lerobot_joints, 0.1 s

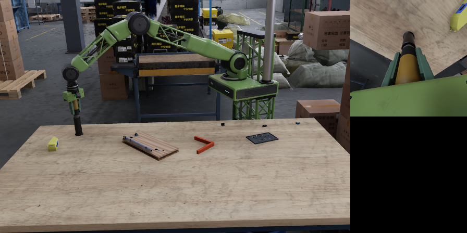R joints 1 61 65 0 54 61, 1086 -14 133, 0 -1 -100, 88 48 -1, 34. Torso joints 700. Base. Camera 1239 1983 845, -33 -87 -37, -93 37 -3
{"j1.pos": 0.8, "j2.pos": 61.5, "j3.pos": 64.6, "j4.pos": 0.1, "j5.pos": 53.8, "j6.pos": 60.7, "grip.pos": 32, "t1.pos": 699.7, "forward.pos": 0.0, "left.pos": 0.0, "turn_left.pos": 0.0}

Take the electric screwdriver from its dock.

{"j1.pos": 0.8, "j2.pos": 61.0, "j3.pos": 64.4, "j4.pos": 0.0, "j5.pos": 54.6, "j6.pos": 60.7, "grip.pos": 22, "t1.pos": 699.8, "forward.pos": 0.0, "left.pos": 0.0, "turn_left.pos": 0.0}
